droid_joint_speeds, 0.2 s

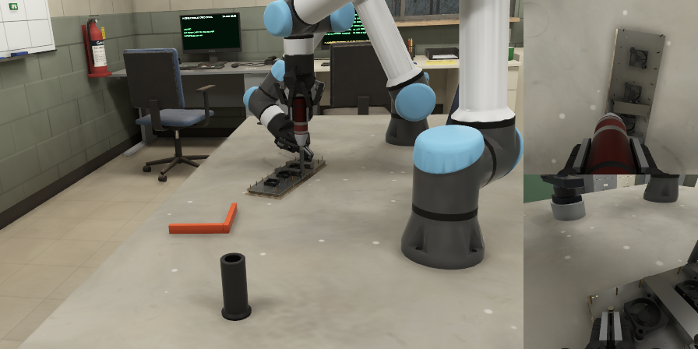R joints 1 26 117 90 56 23, 379 -144 36, -66 56 -50, 64 77 0, 2. L joints 37 4 109 113 90 -63, 373 19 193, 0 0 -100, 98 -18 0, 36. Camera 209 1367 463, 19 -93 -31, -98 -18 -5

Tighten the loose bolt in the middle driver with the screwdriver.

[0.00, 0.00, 0.00, 0.00, 0.00, 0.00, 0.99, 0.00, 0.00, 0.00, 0.00, 0.00, 0.00, 0.69]
